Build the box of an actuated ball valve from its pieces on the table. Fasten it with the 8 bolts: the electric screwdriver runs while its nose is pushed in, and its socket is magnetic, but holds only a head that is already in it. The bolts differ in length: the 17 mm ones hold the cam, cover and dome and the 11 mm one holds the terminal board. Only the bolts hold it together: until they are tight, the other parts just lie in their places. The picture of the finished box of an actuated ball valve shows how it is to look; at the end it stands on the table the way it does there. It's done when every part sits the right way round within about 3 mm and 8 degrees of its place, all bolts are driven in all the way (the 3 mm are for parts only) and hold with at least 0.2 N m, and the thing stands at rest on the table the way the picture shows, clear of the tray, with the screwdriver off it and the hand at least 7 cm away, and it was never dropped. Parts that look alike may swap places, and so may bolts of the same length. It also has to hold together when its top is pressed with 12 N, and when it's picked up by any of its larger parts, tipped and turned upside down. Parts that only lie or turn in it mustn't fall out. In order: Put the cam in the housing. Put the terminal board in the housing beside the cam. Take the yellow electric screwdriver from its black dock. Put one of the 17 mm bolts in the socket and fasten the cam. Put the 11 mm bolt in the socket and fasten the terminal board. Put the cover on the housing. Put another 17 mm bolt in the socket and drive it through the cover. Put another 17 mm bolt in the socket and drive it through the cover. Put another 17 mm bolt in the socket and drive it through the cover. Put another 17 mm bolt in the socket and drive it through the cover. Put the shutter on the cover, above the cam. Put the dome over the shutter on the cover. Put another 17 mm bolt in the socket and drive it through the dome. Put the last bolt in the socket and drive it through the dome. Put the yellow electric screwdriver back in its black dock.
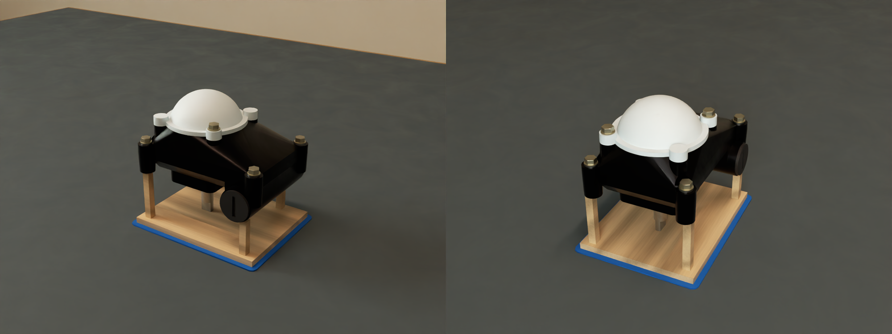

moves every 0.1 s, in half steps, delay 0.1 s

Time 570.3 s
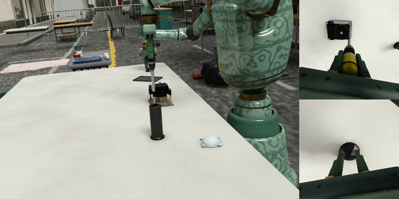C518 R493604733500600500577500436030e565552730 L498554556497600499497499400031e548491503

R500504500
hold
hold
R500498500500500500496
hold
R500500500500500500496
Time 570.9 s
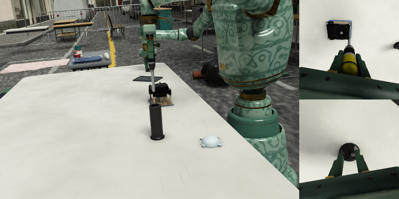C518 R493604733500600500577500437027e565552730 L498554556497600499497499400031e548491503

hold
R500500500500500500496
hold
R498500499500500500496
hold
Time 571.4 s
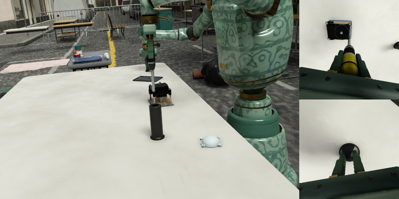C518 R493604733499600500577500437019e565552730 L498554556497600499497499400031e548491503

R500500500
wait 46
R500498500 L500506500
R500494500 L500500500
R500488500 L500496500
R500480500 L502496501
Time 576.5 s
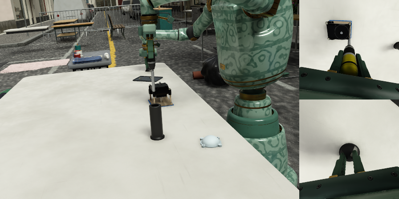C518 R493604733499600500577500437018e565552730 L498553556498600500497499400031e548491503

R499470497501504498500 L502494501
R500458491503512499500 L499492502
R499452475502524501500e495482509 L499484502
R497448458500534500500 L502474501
R493450447500538500500 L503466499
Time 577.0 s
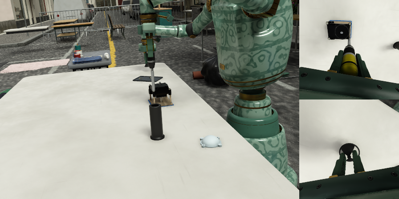C518 R492595730499600502571502429018e565547733 L498552556498600500497500400031e548490503

R490454441502540501500 L500458500
R488460435502542501500 L500452500
R489464434502540501500 L502454501
R486466435500536500500 L503462499
R485468436500532500500 L501474498
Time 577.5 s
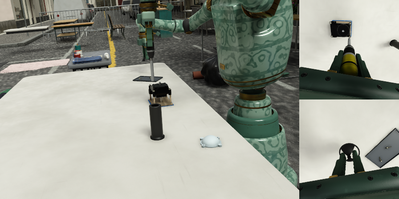C518 R489583714499600504539504408018e558541733 L498541556497600500496500400031e550484504

R486472444500526500500 L501486498
R490476454501518503500
R493480470499512502500 L502496501
R497484480500508500500
R498490490
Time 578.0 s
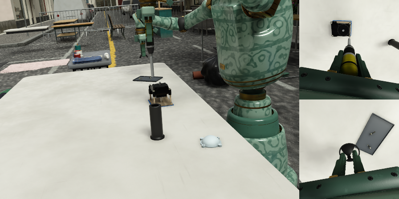C518 R486576700500600505518505402018e549537730 L498537556497600500497500400031e550482504

R500494496
Re499508497
hold
hold
hold
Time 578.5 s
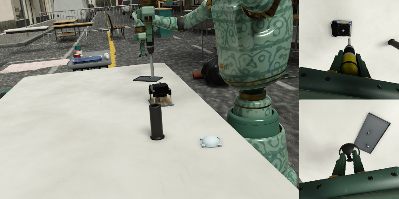C518 R486574699500600505517505402018e548537729 L498537556497600500497500400031e550482504

R502500501
hold
B500502500
B500507500
B500514500
B500521500
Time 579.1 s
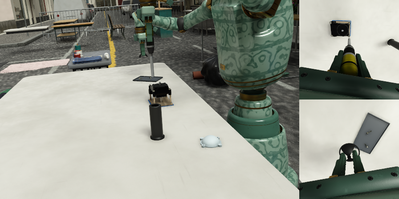C518 R486575697500600505517505402018e548537727 L499537554497600500497500400031e551482503

B500527500
B500534501
B500540501
L502498496 B500546500
B500551500
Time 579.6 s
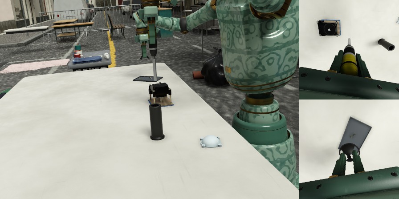C518 R488574679500600505517505402018e550537711 L501537536497600500497500400031e553482486

B500555501
B499558501
B499561501
B500564501
B500566500
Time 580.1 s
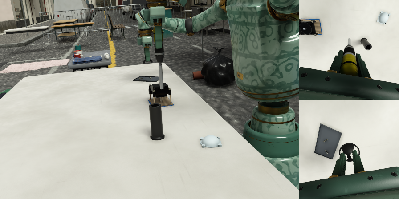C518 R493574647500600505517505402018e555537681 L506537504497600500497500400031e558482456

B500567500
B500567501
B500566501
B500565501
B500563501
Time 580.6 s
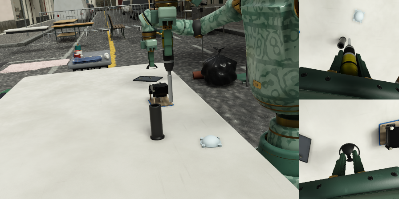C518 R498574610500600505518505402018e560537644 L512537467497600500497500400031e564482419

B500560501
B500556500
B499552500
B499547501
B500542501
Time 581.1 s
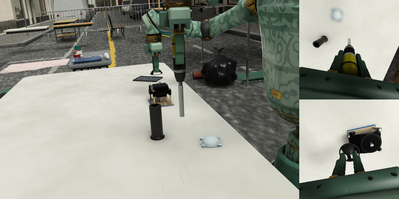C518 R503574579500600506518505402018e564537612 L517538436497600500497500400031e569482387

B500536500
B500530500
B500523500
B500516500
B500510500
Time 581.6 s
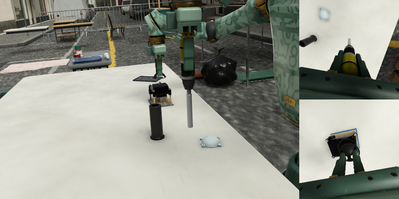C518 R505574562500600506518506402018e567537594 L519538419497600500498500400031e572482369

hold
hold
hold
hold
hold
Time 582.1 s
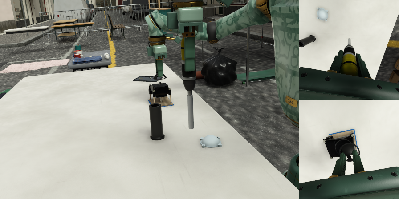C518 R505574561500600505518505402018e568537591 L519537418497600500498500400031e572482366

hold
hold
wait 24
R501502503
R500506509500498500500
R500514518499492502500
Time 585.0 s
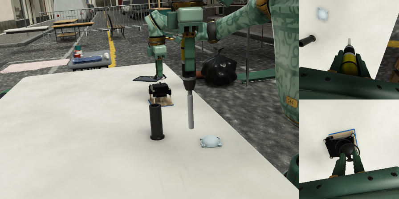C518 R505575561500600505518505402018e568538591 L519537418497600500498500400031e572482366

R499522524498488504500
R500524518499490502500
R502518505
R500514500
R500510500
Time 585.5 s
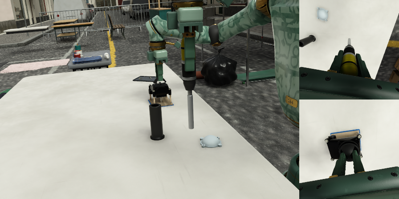C518 R505580565499600504525505403018e571541591 L519537418497600500498500400031e572482366

R502508501
R502506501
R500504500
hold
hold
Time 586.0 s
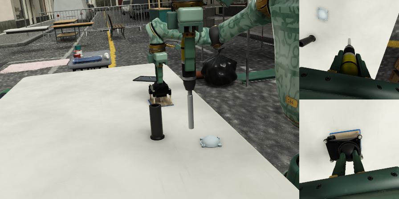C518 R505583565499600505525505403018e571542591 L519537418497600500498500400031e572482366

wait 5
R502500501
R504502502
R504502502
hold
R503500499
R503502499
hold
hold
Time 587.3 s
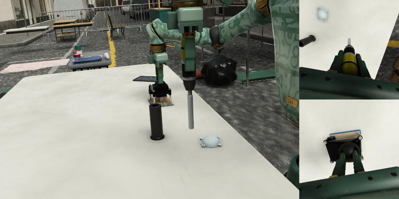C518 R505583565498600505525505403018e571543591 L520537418497600500498500400031e572482366

hold
R502502501
hold
R500504500
hold
R502500501
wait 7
R500500500500504500500
R500502500500508500500
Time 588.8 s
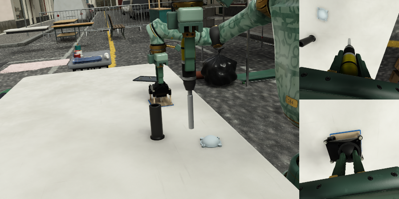C518 R505583565498600505525505403018e572543591 L520537418497600500498500400031e572482366

R502502501500508500500
R502502501500508500500
R502502501500508500500
R501502498500506500500
hold
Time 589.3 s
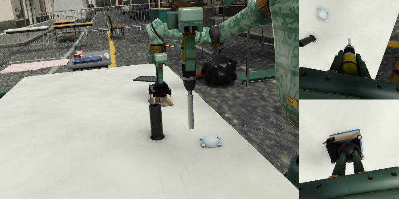C518 R505583565499600505518505402018e571542591 L520537418497600500498500400031e572482366

R503502499500502500500
R502502501
hold
R499502502
R497502501
R498502499
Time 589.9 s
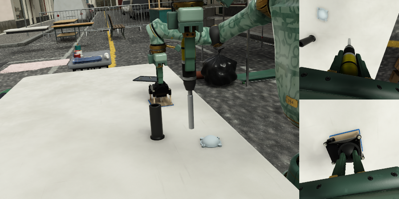C518 R505583565499600505516505401018e571542591 L520537418497600500498500400031e572482366

R501500498500498500500
hold
hold
R502500501
R501500503
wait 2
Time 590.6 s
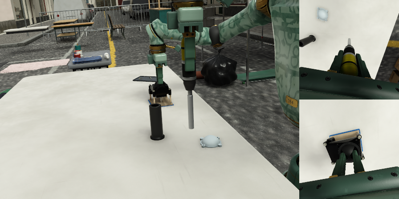C518 R505583565499600505517505402018e571542591 L520537418497600500498500400031e572482366

hold
hold
hold
R502500501
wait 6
R502500501500502500514
R502500501500502500508
hold
hold
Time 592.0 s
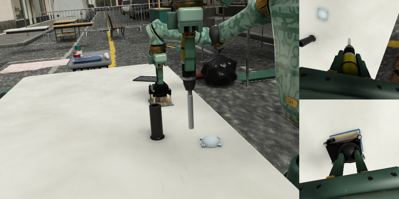C518 R505584566499600505516505401026e571542591 L519537418497600500498500400031e572482366

R503494499
R503490499
R501486498
R501482498
R501482498
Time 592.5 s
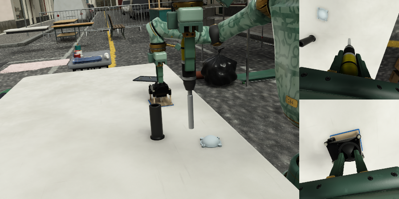C518 R505581565499600505516505401026e571541592 L520537418497600500498500400031e572482366

R501478498
R503474499
R502476501
R501482503
R499490502
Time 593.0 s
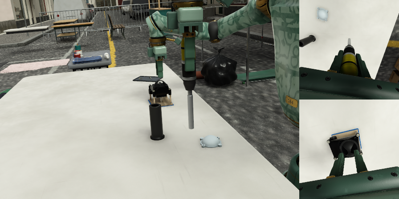C518 R506576565499600505516505401026e570537593 L520537418497600500498500400031e572482366

R500496500
hold
hold
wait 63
R504498493 L504498493
R506498485500498500504 L506498485500498500500
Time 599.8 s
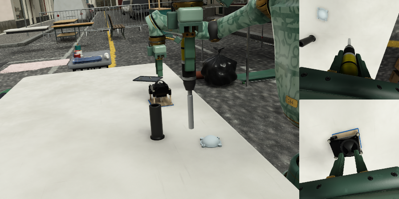C518 R505575565499600505516505401026e570537593 L520537418497600500498500400031e572482366

R511496470500496500500 L508498471500496500500
R520496452500496500507e495506493 L511496456500494500500
R525496434497494501500 L518494439500490500500
R529498421498492499509 L522494426501486498500
R532498411498490499500 L526496419501482498500
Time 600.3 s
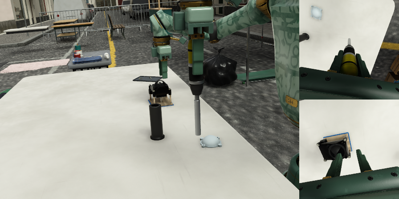C518 R510575552498600504520504402046e568537592 L523537406497600500504500400031e578483360

R533498405498490499509 L525498416499480497500
R536500404498488499500e465512464 L524498413499478497500
R537502402498488499510 L522496413499478497500
R534504403498488499500 L524496413498478499500
R530504405498486499511e461512449 L526494414500478500500
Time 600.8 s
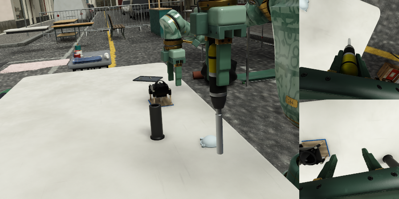C518 R519575526498600504530504405065e560539584 L529537382499600500524500403031e591486348

R532508406498486499500 L526494419501480498500
R533510405498486499512 L521494423499484497500
R531512404496484498500 L517496437498488499500
R530514403496484498505 L514498451498492499500
R530520405498484499500 L512500463
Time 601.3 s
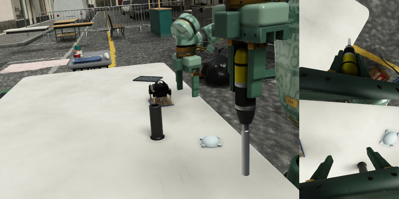C518 R528578499499600502544502410093e549542567 L535537362500600500539500408031e603490341

R531524408498484499500 L508500475500498500500
R530524410497484501500 L504498488
R532522411496482500500e496532419
R530524419496482500500
R526530428497484501500
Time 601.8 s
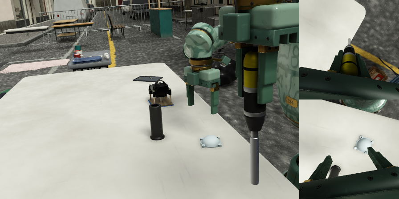C518 R536585474500600501558501418093e544548545 L536537357501600500540500408031e606491340

R518534447498486499500e522538448
R513536466498488499500
R506534483497492501500
R502526496
R499514502
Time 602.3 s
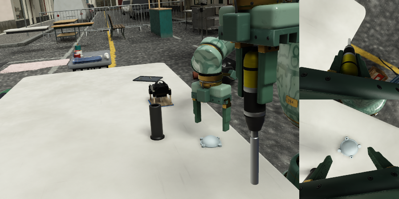C518 R540594463500600500566500425093e549557533 L536537357500600500540500408031e606491340

R499506502
hold
hold
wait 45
R500504500
R500512500
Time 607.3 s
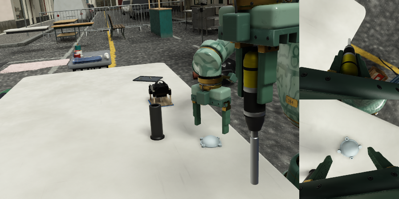C518 R540595463500600500566500425093e550558533 L536537357500600500540500408031e606491340

R501524498
R501538498e526530493
R501540498
R501532498
R501520498
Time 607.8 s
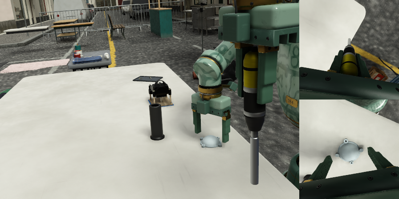C518 R540603463500600500566500425093e555564532 L536537357500600500540500408031e606491340

R500512500
R500508500
R502504501
R502502501
hold
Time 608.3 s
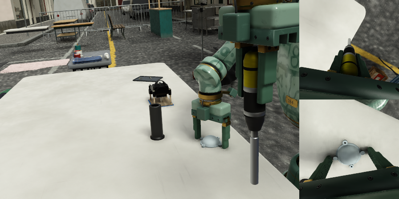C518 R539607462500600500566500425093e557566532 L536537357500600500540500408031e606491340

hold
R502498501500500500494
hold
R500500500500500500494
R500500500
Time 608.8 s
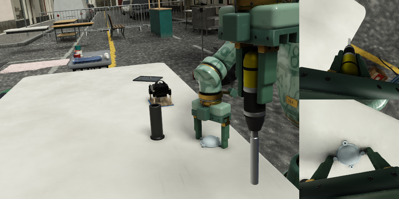C518 R540607463500600500566500425087e557566532 L536537357500600500540500408031e606491340

R502498501500500500494
hold
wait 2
R500500500500500500494
hold
hold
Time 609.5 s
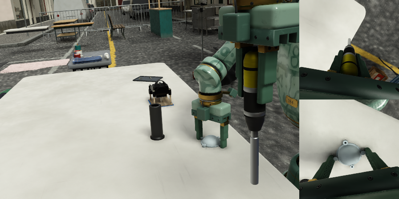C518 R539607463500600500566500425080e557566532 L536537357500600500540500408031e606491340

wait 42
R502498501
R502494501
R500490500
R498482499
R496474503
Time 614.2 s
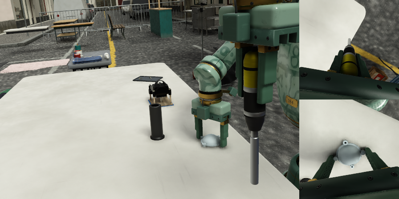C518 R539605462500600500566500425080e556565532 L536537357500600500540500408031e606491340

R493466519500498500500e486484515
R485460537500496500500
R481458560501496498500
R476456578501494498500
R472458589501494498500e489470578
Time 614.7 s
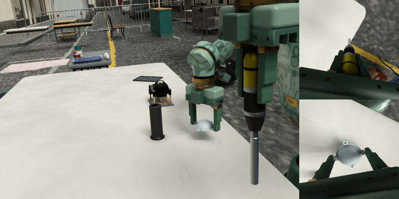C518 R536595472500600499568500427080e552560539 L536537357500600500540500408031e606491340

R470462593501496498500
R469462596502496501500
R468462598502494501500e509468579
R467468600501494498500
R468474598501496498500
